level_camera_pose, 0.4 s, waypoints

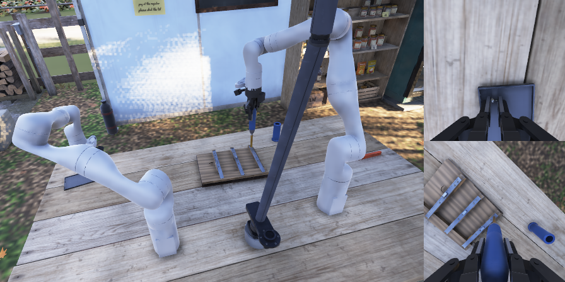R 166 603 1108, 1 100 0, 58 -1 82, 32. L -646 805 983, 0 100 0, 34 0 -94, 11. Camera 1596, -3 56 83, 100 5 0
R541651527501600500558499582032 L339701496500600500534500406011

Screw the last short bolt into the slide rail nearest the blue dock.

R541650527501600500558499582023 L338702496501600500533500406018
